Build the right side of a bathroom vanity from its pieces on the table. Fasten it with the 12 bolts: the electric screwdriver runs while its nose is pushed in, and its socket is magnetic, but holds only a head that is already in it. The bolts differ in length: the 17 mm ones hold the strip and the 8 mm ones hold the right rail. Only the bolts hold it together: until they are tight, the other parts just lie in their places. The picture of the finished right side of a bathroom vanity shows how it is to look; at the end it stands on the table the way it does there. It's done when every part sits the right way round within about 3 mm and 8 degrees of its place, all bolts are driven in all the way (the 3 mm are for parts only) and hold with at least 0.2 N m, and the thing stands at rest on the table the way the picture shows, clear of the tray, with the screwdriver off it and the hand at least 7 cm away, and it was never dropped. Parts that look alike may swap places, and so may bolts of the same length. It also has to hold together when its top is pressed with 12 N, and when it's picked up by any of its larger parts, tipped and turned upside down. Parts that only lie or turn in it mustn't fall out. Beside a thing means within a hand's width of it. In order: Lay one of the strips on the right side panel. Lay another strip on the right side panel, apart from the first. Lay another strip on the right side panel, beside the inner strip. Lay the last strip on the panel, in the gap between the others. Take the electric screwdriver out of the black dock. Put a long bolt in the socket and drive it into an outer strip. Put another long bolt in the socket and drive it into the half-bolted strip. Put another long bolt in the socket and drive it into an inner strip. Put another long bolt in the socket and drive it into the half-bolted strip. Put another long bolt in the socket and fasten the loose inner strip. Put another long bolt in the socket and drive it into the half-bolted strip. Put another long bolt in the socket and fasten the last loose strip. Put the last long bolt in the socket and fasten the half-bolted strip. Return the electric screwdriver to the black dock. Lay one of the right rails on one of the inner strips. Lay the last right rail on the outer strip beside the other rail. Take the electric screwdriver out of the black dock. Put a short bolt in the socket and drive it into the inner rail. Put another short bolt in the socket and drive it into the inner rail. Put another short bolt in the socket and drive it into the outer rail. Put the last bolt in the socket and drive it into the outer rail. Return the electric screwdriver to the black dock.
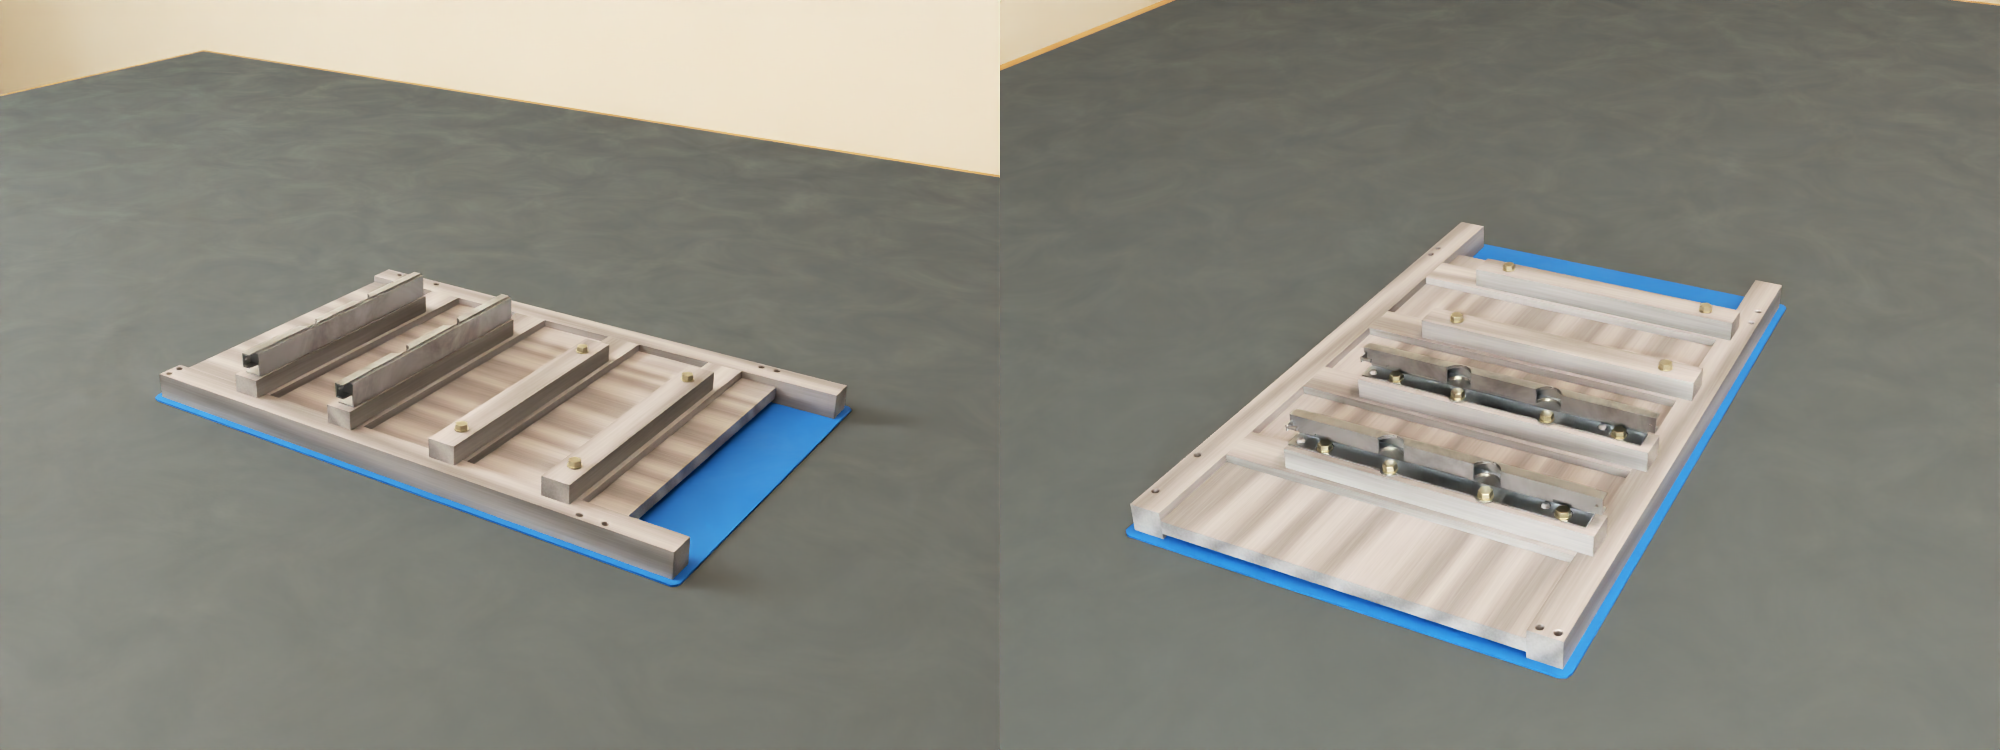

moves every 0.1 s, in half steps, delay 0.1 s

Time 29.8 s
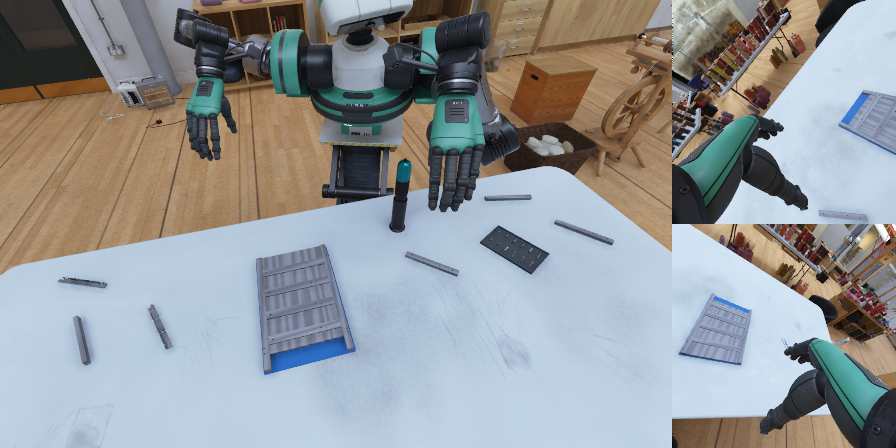C543 R426589424500600500485500401096t515488623i521606624m504606625r487607622l472604602e388554522 L536580366500600500515500599096t515512623i521394624m504394625r487393622l472396602e584596422

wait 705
B500500501
B500500510
B499500526
B499500542
B499500555
B499500565
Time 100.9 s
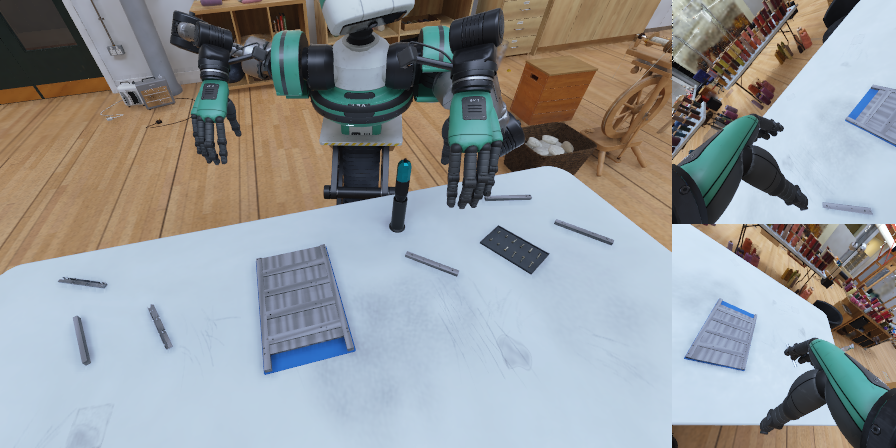C543 R431590420500600500490500400096t515488623i521606624m504606625r487607622l472604602e387554513 L543580367500600500510500600096t515512623i521394624m504394625r487393622l472396602e590595428

B498499570
B499499569
B499499563
B499500553
R500500500 L500500500 B499500539
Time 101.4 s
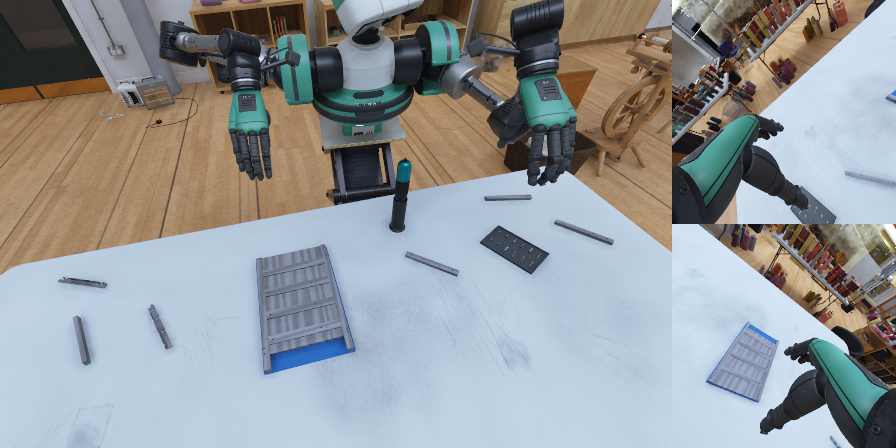C543 R457589403500600500516500401096t515488623i521606624m504606625r487607622l472604602e391554485 L579580380500600500484500599096t515512623i521394624m504394625r487393622l472396602e608596449

B500500521
hold
hold
hold
hold
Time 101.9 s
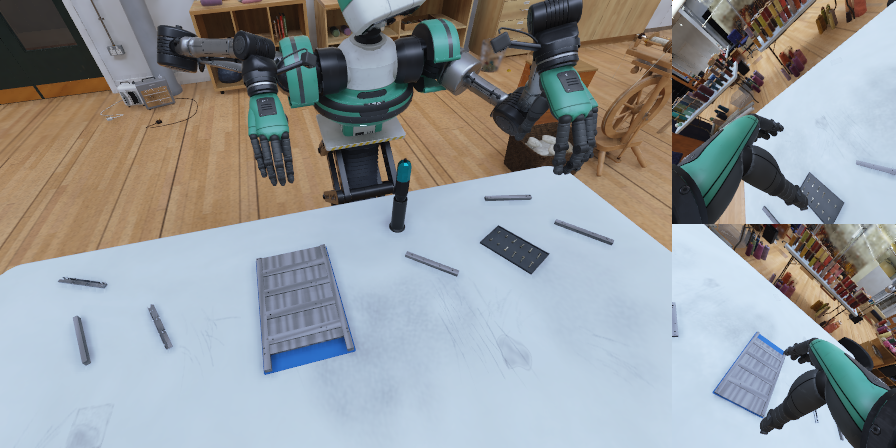C543 R465589399500600500523500403096t515488623i521606624m504606625r487607622l472604602e393554476 L589580386500600500477500597096t515512623i521394624m504394625r487393622l472396602e612596456

hold
hold
hold
hold
hold
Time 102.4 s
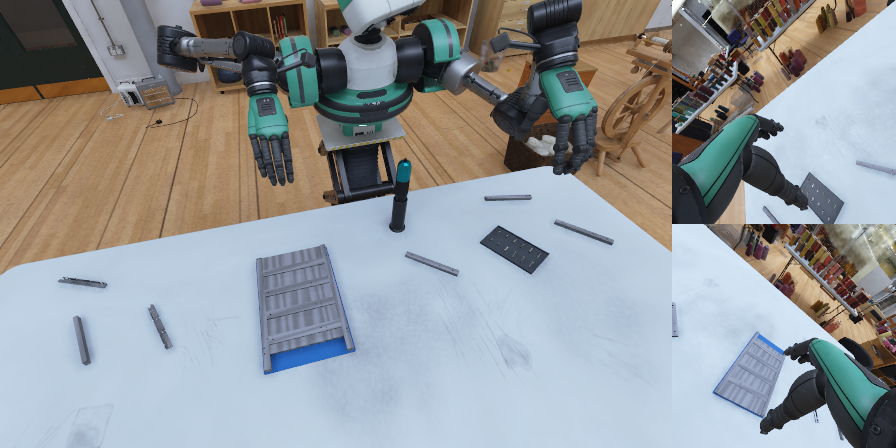C543 R465589399500600500523500403096t515488623i521606624m504606625r487607622l472604602e393554476 L589580386500600500477500597096t515512623i521394624m504394625r487393622l472396602e612596456

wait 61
Lr500501500
Li501500500m501500500r500518501l500505503
Li502500500r500547490l503533506
Lm502500500r502563461l507560489
Li502500500r503546449l507559460
Lr502520459l503532456
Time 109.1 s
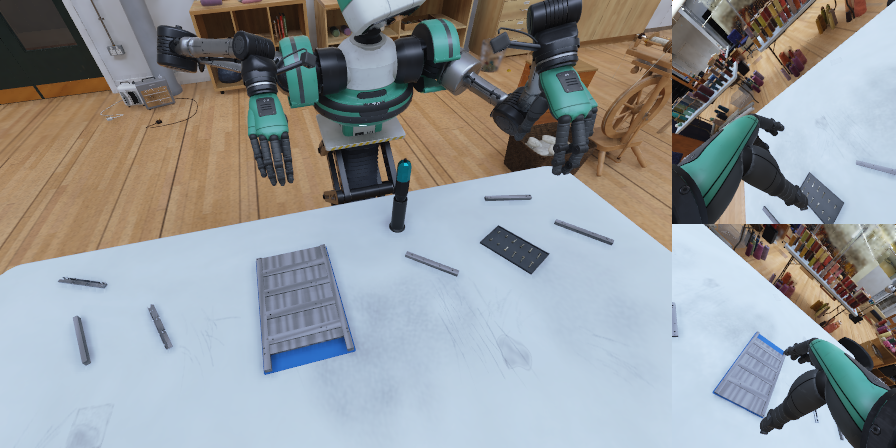C543 R465589399500600500523500403096t515488623i521606624m504606625r487607622l472604602e393554476 L589580386500600500477500597096t515512623i523394624m505394625r489452599l477443602e612596456

Lr501503482l501506468
Lr500501496l500499491
Lr500500498l501500498
Lr500499496l501500497
Lt500499500i500503501m500501500
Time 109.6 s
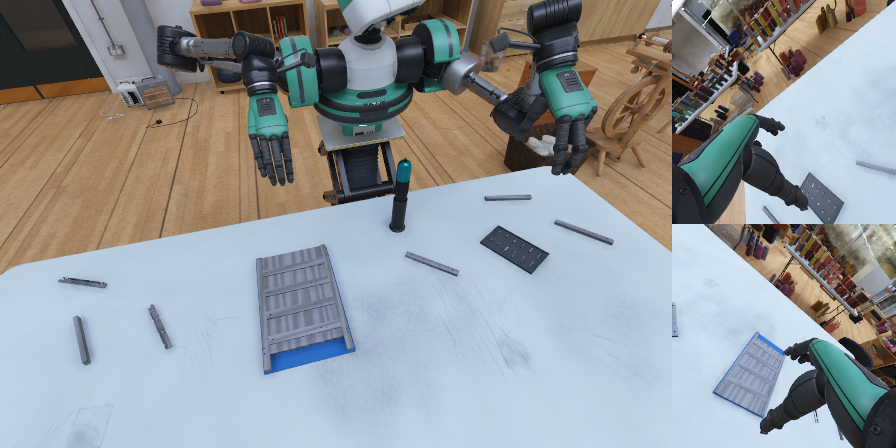C543 R465589399500600500523500403096t515488623i521606624m504606625r487607622l472604602e393554476 L589580386500600500477500597096t515512623i524395624m506394625r490460570l478462563e612596456

L496512499500504500500t500495501i500505501m500505500r500500497e507504507
L490532499500510500500t500494501i500505501m500506500e519512518
L483556498500516500500t500490501i500509500m500510500e531516531
L477574495500520500500i500506500m500512500e528526534
L473586494500524500500t500490500i500509500m500512500
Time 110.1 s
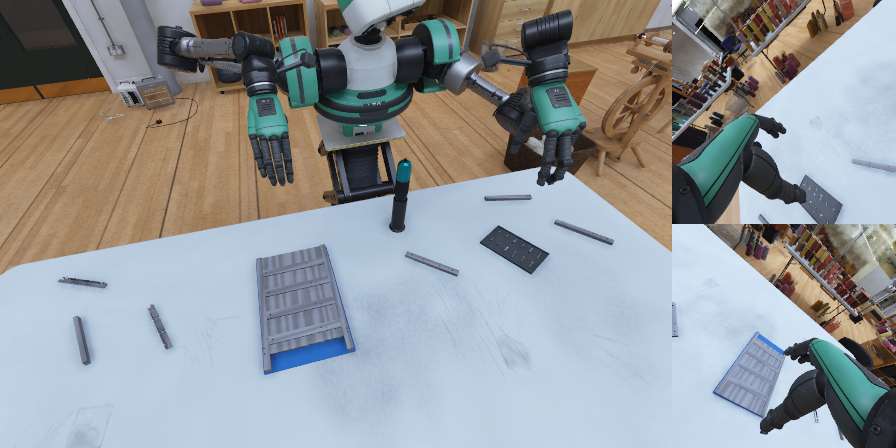C543 R465589399500600500523500403096t515488623i521606624m504606625r487607622l472604602e393554476 L586588385500600500485500599086t515504624i524404626m506402625r490460566l479461559e616597459

L467594494500526500500t500488500i500511500m500512500
L467594494499528501500t500488500i500512500m500512500
L470594497500528503500t500487500i500511500m500512500
L470594500500526500500t500489500i500512500m500512500
L469596498500524500500t500490500i500512500m500512500
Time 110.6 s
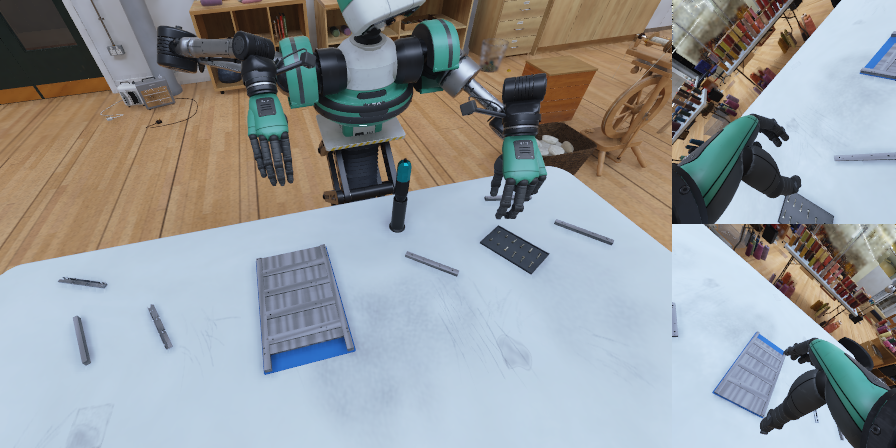C543 R465589399500600500523500403096t515488623i521606624m504606625r487607622l472604602e393554476 L578612384500600500509500600052t515487624i524419626m506421625r490460566l479461559e617609467

L469596495500526500500t500491500i500512500m500507500
L470592491499526501500t500491500i500506500m500505500
L471590490499526501500t500500499i500502500
L470592491500526500500t501491498i499506498m500508498r500500498l500500499
L472590495500526500500t502481495i499512497m500512496r500500497l500500497
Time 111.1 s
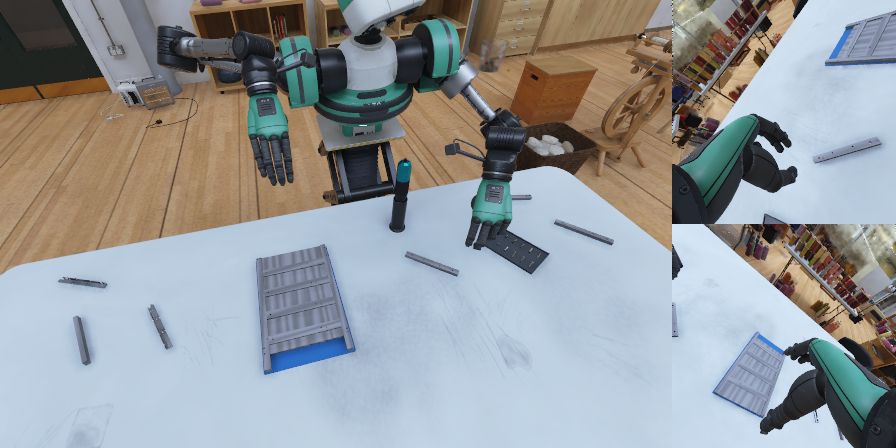C543 R465589399500600500523500403096t515488623i521606624m504606625r487607622l472604602e393554476 L570637382500600500532500595030t515476624i524431626m506432625r490460566l479461559e615619474

L472586498499524501500t502474492i498514496m500513495r500500497
L479570499499520501500t501482494i499509498m500508497r500500497l501500497
L484552499500516500500t498513504i501491502m500491503r500500502l500500502
L493528499r500500502l500500502
Lm500490504
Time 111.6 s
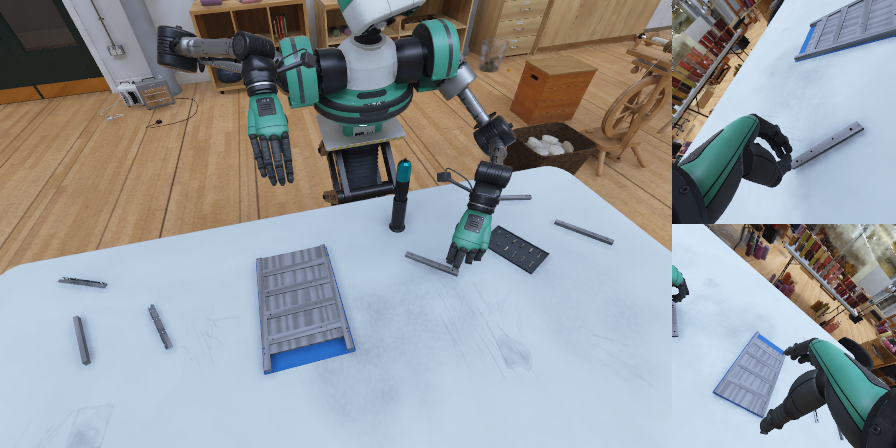C543 R465589399500600500523500403096t515488623i521606624m504606625r487607622l472604602e393554476 L565655382500600501549499587007t516461621i523439624m506440623r490460564l479461557e612625476

Lr500500502l500500502
hold
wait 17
L497502500
L496506502499502501500
L497510503
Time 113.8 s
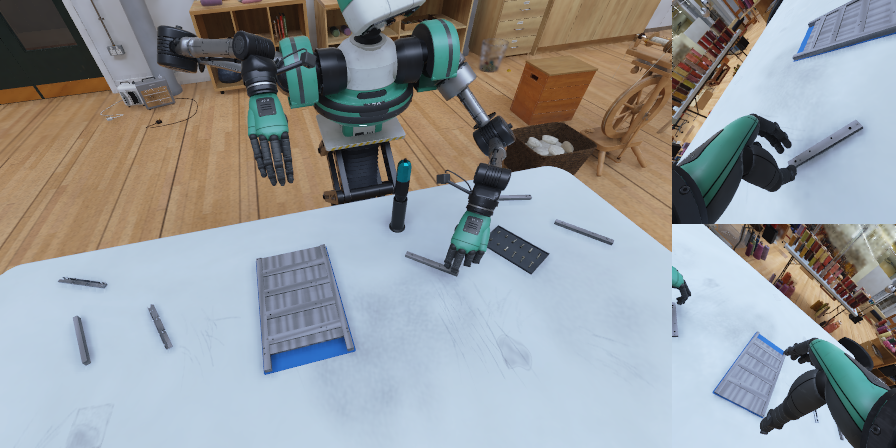C543 R465589399500600500523500403096t515488623i521606624m504606625r487607622l472604602e393554476 L564656382500600500549499587025t515473624i524433625m506433625r490460566l479461560e612625476

L500510503
L500510500
L500510500
L500510500
L500510500
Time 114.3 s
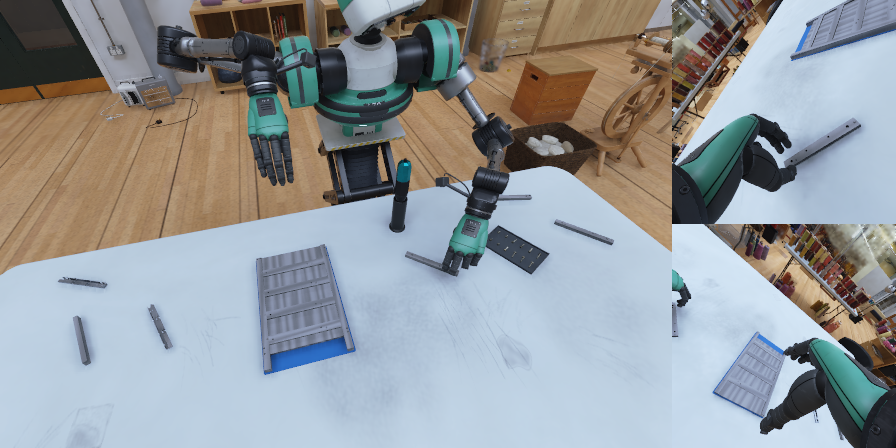C543 R465589399500600500523500403096t515488623i521606624m504606625r487607622l472604602e393554476 L564658382500600500550500587025t515473624i524433625m506433625r490460566l479461560e612626477

L500510500
L500510500
L500510500
L500512500
L500510500
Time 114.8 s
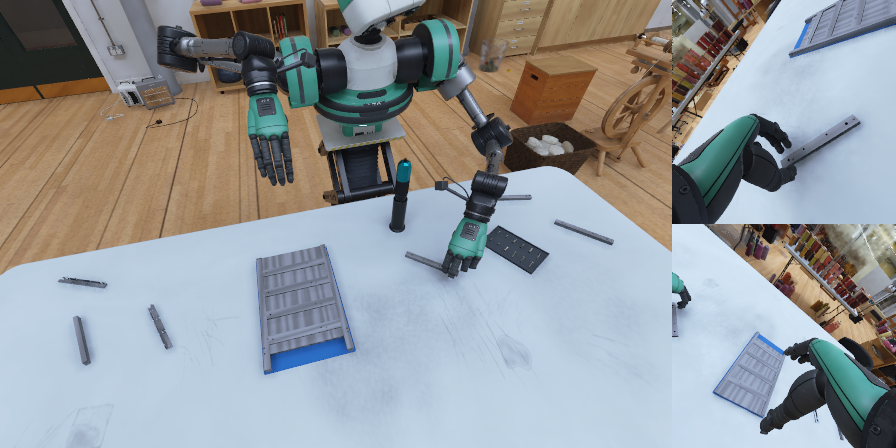C543 R465589399500600500523500403096t515488623i521606624m504606625r487607622l472604602e393554476 L564661382500600500550500587025t515473624i524433625m506433625r490460566l479461560e611627478

L501506501
L500504500
L500504500
hold
L500502500
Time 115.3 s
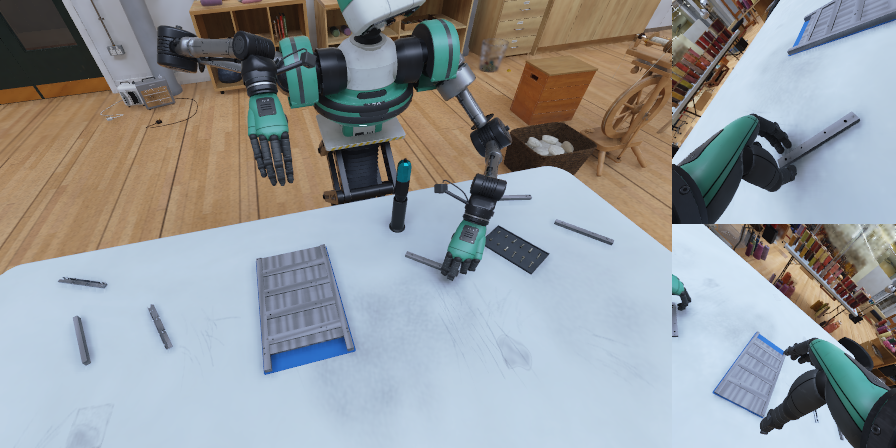C543 R465589399500600500523500403096t515488623i521606624m504606625r487607622l472604602e393554476 L564663382500600500550500587025t515473624i524433625m506433625r490460566l479461560e611627478

L500504500
L501506501
L501504501
hold
L500504500
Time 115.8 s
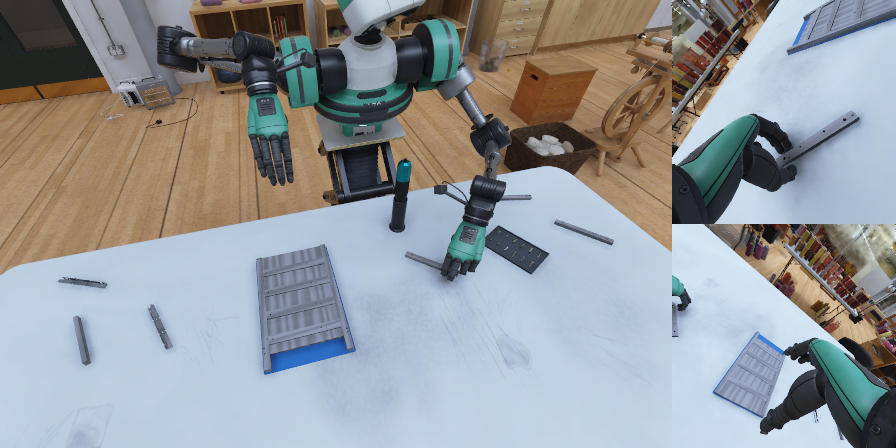C543 R465589399500600500523500403096t515488623i521606624m504606625r487607622l472604602e393554476 L564664382500600500550500587025t515473624i524433625m506433625r490460566l479461560e611628478

L500500500
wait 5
Lt501501501
hold
Lt500500501m500501500
Lt500494500i500503501m500505500
hold
Lt500493499i500504500m500505500
Lt500493500i500506500m500505500
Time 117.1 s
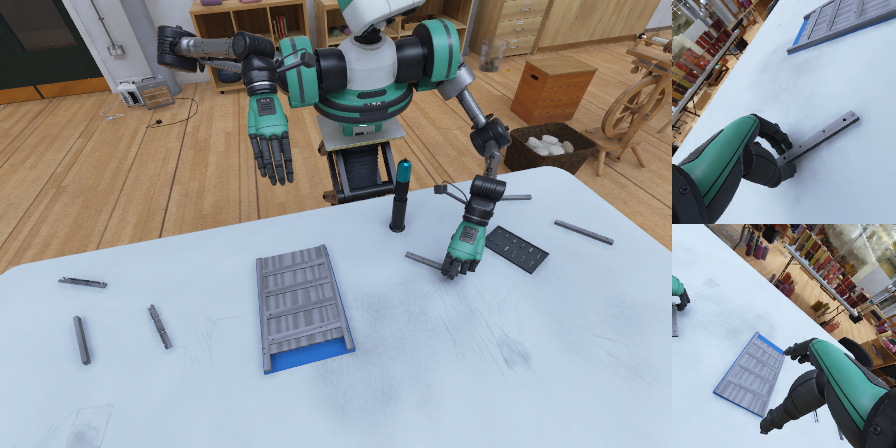C543 R465589399500600500523500403096t515488623i521606624m504606625r487607622l472604602e393554476 L564664382500600500550500587019t515470625i524435626m506437626r490460566l479461560e611627478

Lt500494500i500506500m500505500
Lt500499500i500506500m500501500
Lt500496498i500502499m500502499
Lt500491497i499503498m500504498r500499499l500500499
Lt501486496i499504498m500506497r500500497l501500497
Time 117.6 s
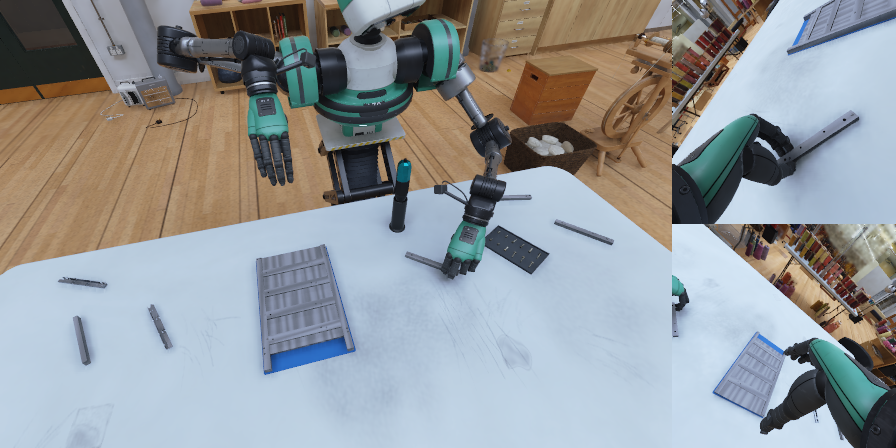C543 R465589399500600500523500403096t515488623i521606624m504606625r487607622l472604602e393554476 L564664382500600500550500587012t515467625i524440626m506440626r490460566l479461560e611627478

Lt501485495i499506498m500506497
Lt501486496r500500497l501499497
Lr500500497l501499497
Lm499507497r500500497
Lr500500497l500500498
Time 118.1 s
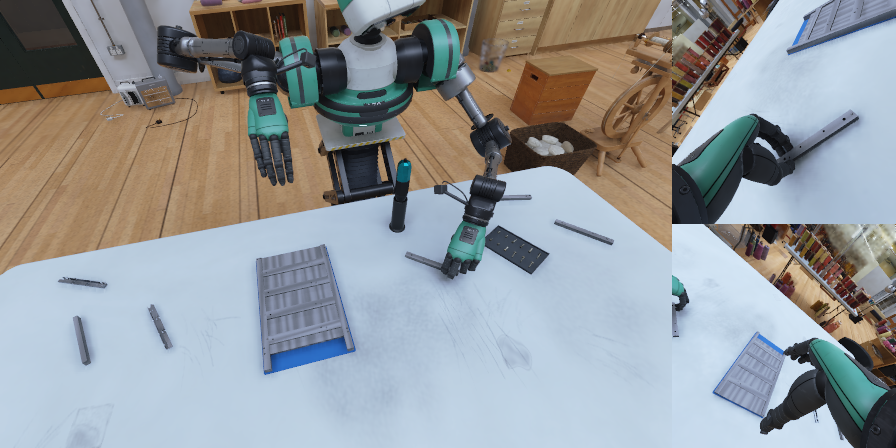C543 R465589399500600500523500403096t515488623i521606624m504606625r487607622l472604602e393554476 L564664382500600500550500587010t515465625i524440625m507441625r490460562l479460555e611627478

Lr500500497l500500498
Ll500500498
Lr500499497l500499498
hold
Rr500499500 Ll500499499
Ri501500500m501500500r500480501l501492504 Lr499499499l500499499
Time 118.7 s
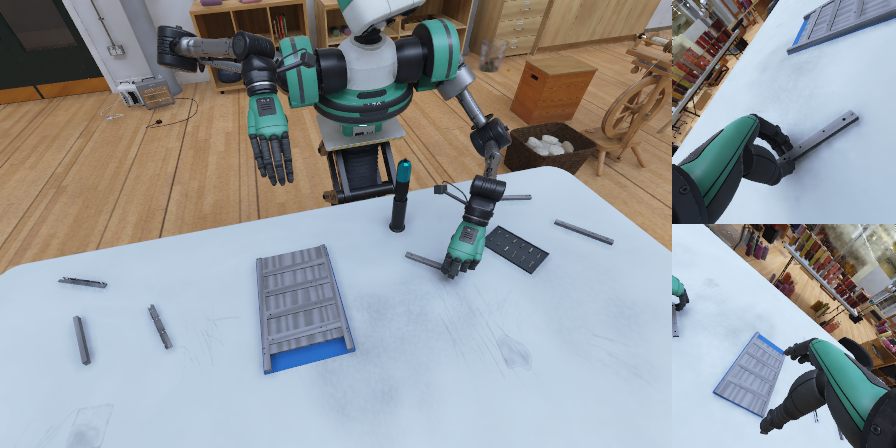C543 R465589399500600500523500403096t515488623i521606624m504606625r487607622l472604602e393554476 L564664382500600500550500587010t515465625i524440625m506441625r490459557l479459552e611627478

Ri502500500m502500500r501448487l503463506
Rr502437457l507439486 Lr499499499
Ri502500500r502456447l507445457 Lr500498499
Rr502484459l505472452
Rr501498486l501496471
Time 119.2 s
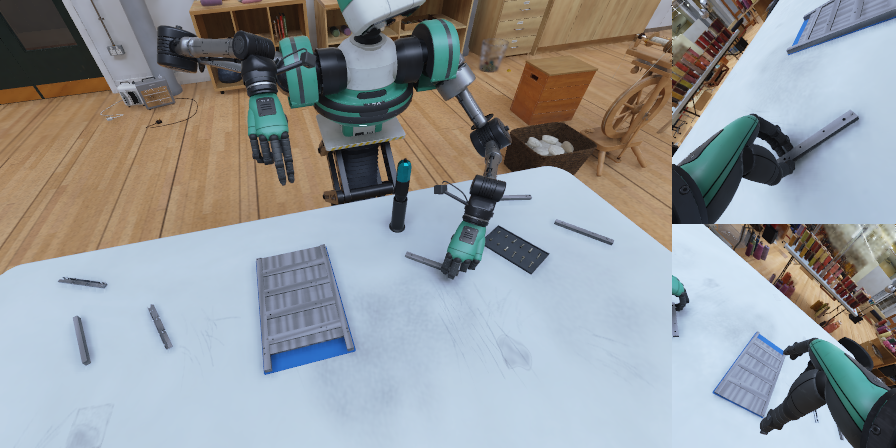C543 R465589399500600500523500403096t515488623i523605624m506606625r489541585l478543590e393554476 L564664382500600500550500587010t515465625i524440625m506441625r490458556l478458551e611627478

Rr500500498l500501491 Lt502487496
Rr500500498l500500498
Rr500501496l500500498
hold
hold
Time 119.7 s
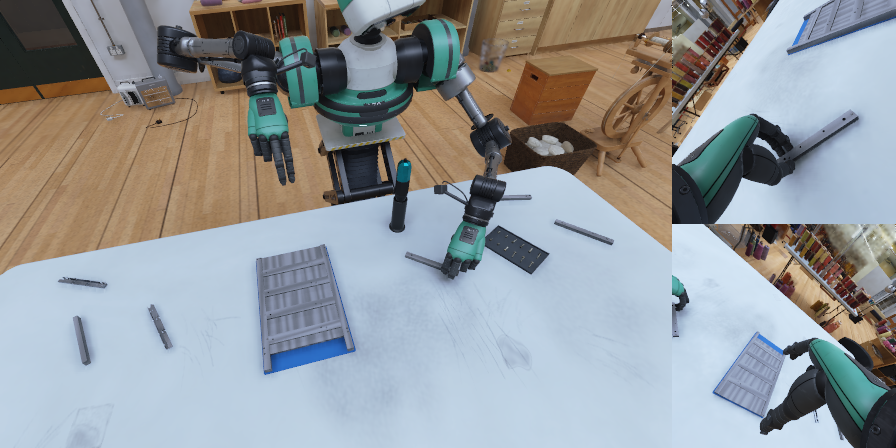C543 R465589399500600500523500403096t515488623i524605624m506606625r490540568l479539560e393554476 L564664382500600500550500587010t515465625i524440625m506441625r490457556l478458551e611627478

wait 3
R501500499501504499500t500502501i500499501m500498500
R504500496506510497500
R505498494511518494500t500501500i500497501m501500500
R507498490515524490500t500507502i500495501m500495500r500500499
R508498488517528488500t500515504i500491502m500491501r500500497l500500498
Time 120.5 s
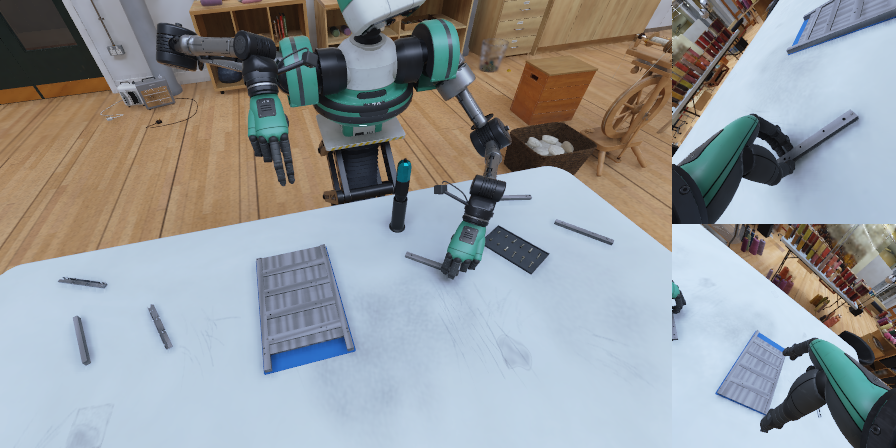C543 R466589399502600504516504401096t515490624i524602625m506605625r490540566l479539559e394552474 L564664382500600500550500587010t515465625i524440625m506441625r490457556l478458551e611627478

R509498487517530488500t500526504i499487502m500486501l501500497
R511496488519532488500t500522502i499491500m500489500r500500497
R512496490519532488500t501527500i499490499m500487499r500500497l501501497
R511496488519530488500t501513499i500495498m500493499r500500497
R510498490518530487500t501513497i500493498m500492499r500500497l500500498
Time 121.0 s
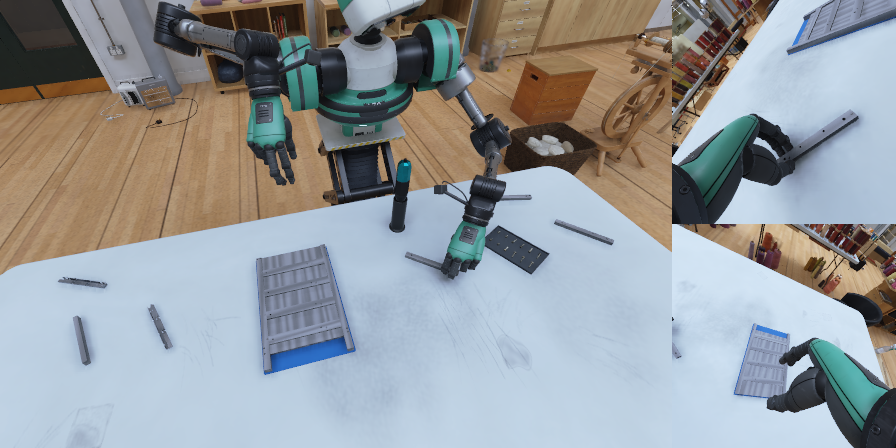C543 R469589396516597518490519402054t515518627i522584628m506589626r490540562l479539556e400541470 L564664382500600500550500587010t515465625i524440625m506441625r490457556l478458551e611627478

R508498488517532488500t499491498i501496498m500492500r500500502l500500502 Lt501487496
R508498488517532488500t499485498i501502498m500498500r500500503
R510498490519532488500t499490499i501498499m500495500l500500502
R510498490519530488500t500492499i501504500m500502500r500500502l500500502
R510498490519530488500m500502500r500500502
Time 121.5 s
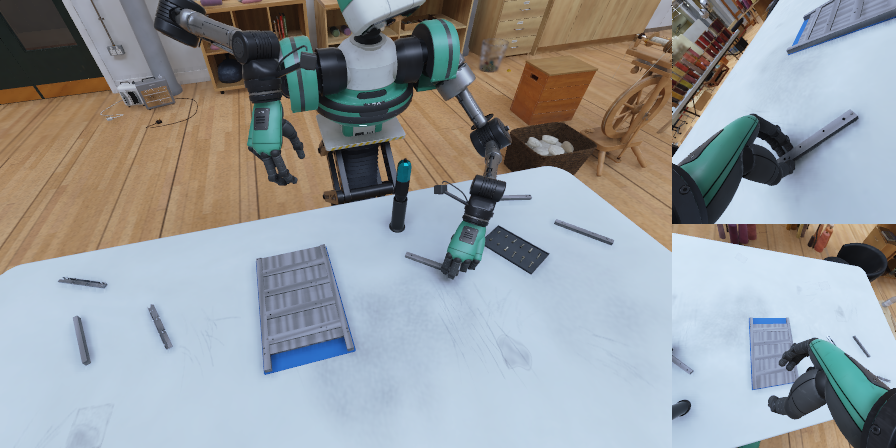C543 R472588394531591525469535412048t515517625i523579625m506580625r490540563l479540557e406535466 L564664382500600500550500587010t515465625i524440625m506441625r490457556l478458551e611627478

R511496491518532487500t500492500i500508500m500508500l500500502
R510498493518532487500t500496500i500503500m500503500r500500502
R510498493518530489500
R508500491518530489500t500505500i500498500m500498500l500499501
R511500491519530488500t500512500i500495500m500495500r500500499l500500499
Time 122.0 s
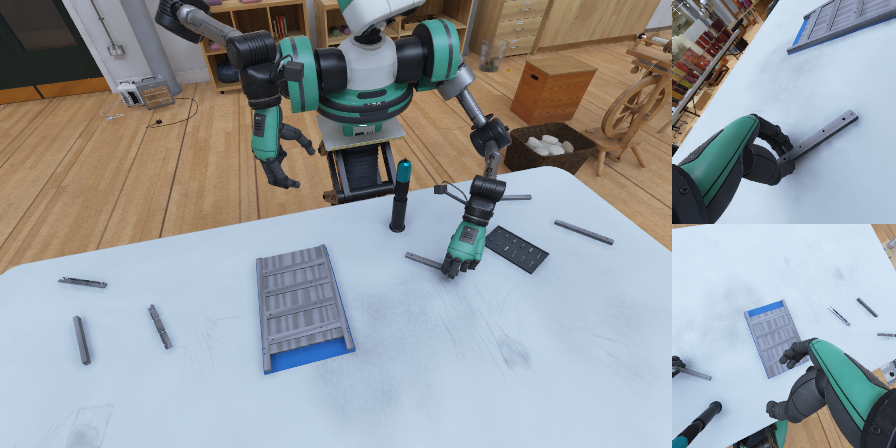C543 R475587392549582529452553430060t515509624i524584625m506585625r490540566l479540559e410532462 L564664382500600500550500587010t515465625i524440625m506441625r490457556l478458551e611627478

R510500493518532487500t501520498i499491500m500492499r500500497l500500497
R508498491518532487500t502529494i499486498m500486497l501500497
R507498493519530488500t501521495i499487498m500488498r500500497l501501497
R510498493519530488500t499489501i501501500m500501501r500500502l500500502
R511498494518532489500t498483504i501504501m500504502l500500503
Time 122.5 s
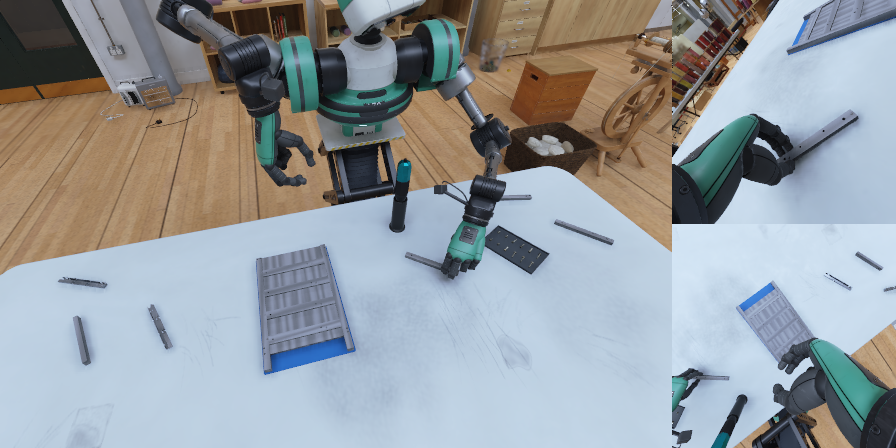C543 R478587389567570525442570459018t517537620i523570624m506571623r490540563l479539556e413531459 L564664382500600500550500587010t515465625i524440625m506441625r490457556l478458551e611627478

R511498494518532489500m500504502r500500502l500500502 Li498507498
R510498493518530487500t500498501r500500501l500500502 L500496500
R510500493518530487500t501508499i500497500m500496500r499500500l500499500 L500488500
R508502494519530488500t501516497i499493499m500493498r500500497l500500498 L500480500
R508504497519530488500t502523494i499489498m500489497r500500497l501500497 L500476500
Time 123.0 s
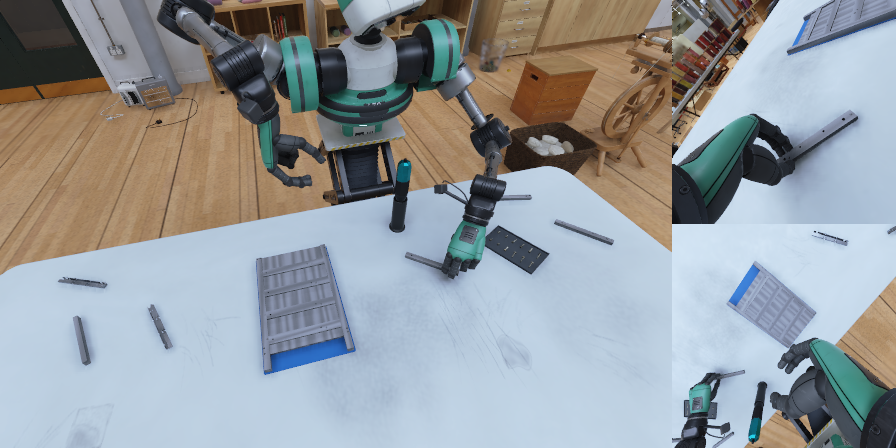C543 R482586387580558515443581488035t515523624i524573625m506574625r490540565l479539559e414531457 L564663382500600500550500587010t515465625i523440625m506441625r490457556l478458551e611627478

R509508503519532488500i499490498m500491497r500500497 L500472500m500506498
R507510507517532488500t499488503i501503501m500502502r500500502l500500502 L500464500
R509512508517530488500i501506502r500500502l500500502 L499452499
R507512510519530488500 L496440496499500499500
R507514510519530488500r500500502l500500501e492502509 L491436489496502496500
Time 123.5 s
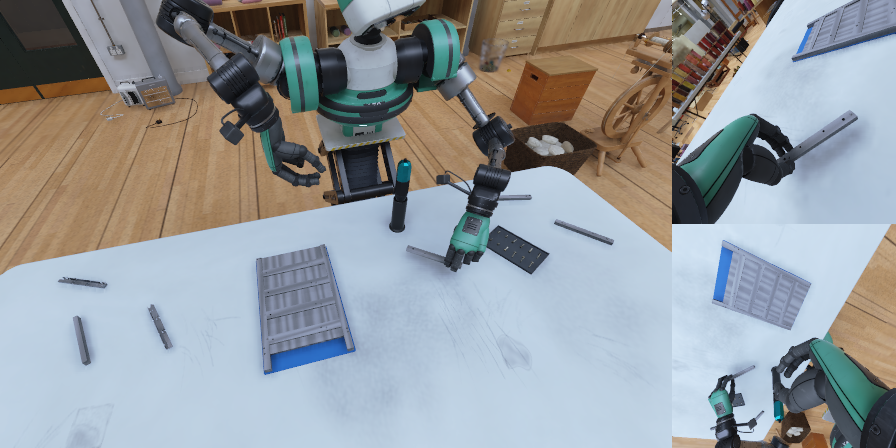C543 R484588387588548500453586517022t515531623i524568625m506568625r490540564l479539558e413533457 L564655382500600500550500587010t515465625i523440625m506441626r490457556l478458551e612625476

R507512510518532487500m500501500 L485438484490502493500
R510512510518532487500 L479440478487502491500
R509512511519530488500 L476440475485502489500
R507514510518530489500 L476438473484502488500
R509514508518530489500 L478440471484502488500
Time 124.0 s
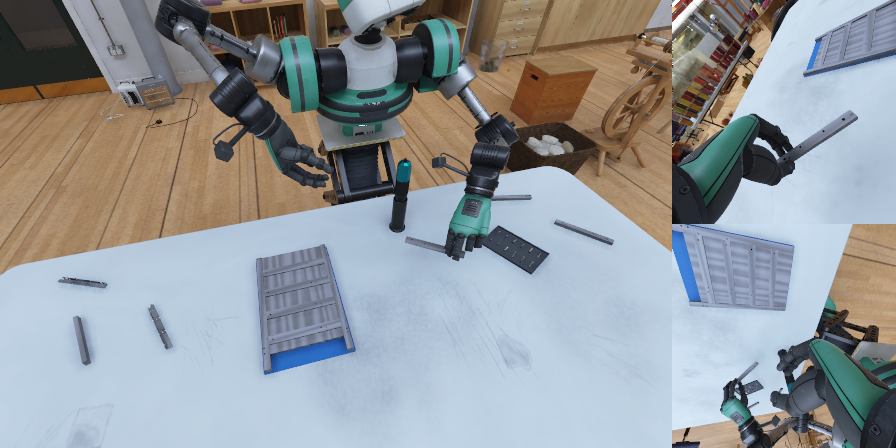C543 R487591389590539482471586543031t515523625i524570625m506570625r490540566l478539559e410534459 L560639377506599491551505586010t515465625i523440625m506441626r490457556l478458551e610620469

R510512510519530488500 L478440471484502488500
R509512511519530488500 L478440474483500489500
R509512511518532487500 L478440474483500489500
R510512510518532487500 L476440473484502488500
R510512510519532488500 L475438474484502488500
